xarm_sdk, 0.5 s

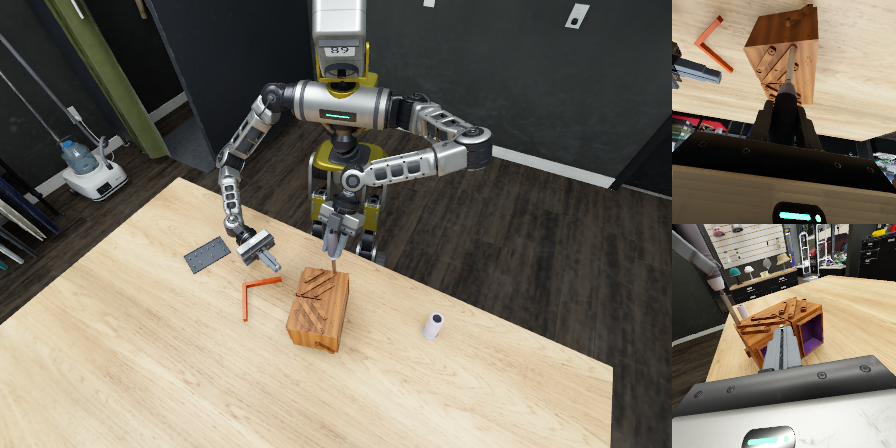R 533 -90 168, 50 86 -9, 86 -50 0, 2. L 499 80 267, 51 -16 -85, 30 95 0, 29. Base. Camera 969 240 1000, -60 -18 -78, -25 97 -3
right.set_servo_cartesian([532.8, -89.7, 168.0, 179.5, -85.0, 60.3])
right.set_gripper_position(14)
left.set_servo_cartesian([499.3, 79.8, 267.3, -180.0, 32.0, 162.4])
left.set_gripper_position(228)
base.move(0.0, 0.0, 0.0)

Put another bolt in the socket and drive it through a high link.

right.set_servo_cartesian([533.4, -89.7, 167.5, 179.5, -84.9, 60.2])
right.set_gripper_position(0)
left.set_servo_cartesian([499.8, 80.3, 259.5, -180.1, 32.0, 162.3])
left.set_gripper_position(151)
